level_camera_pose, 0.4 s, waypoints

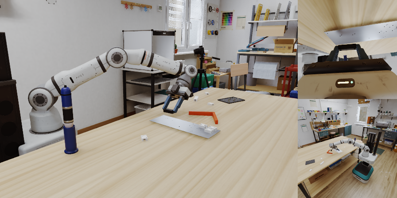R 102 327 1062, -46 71 -53, 72 -5 -69, 55. Base. Camera 1147, 0 25 97, 100 0 0
R526582515454571447572495431055 B500500500

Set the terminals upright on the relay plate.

R527585516453571448574500433049
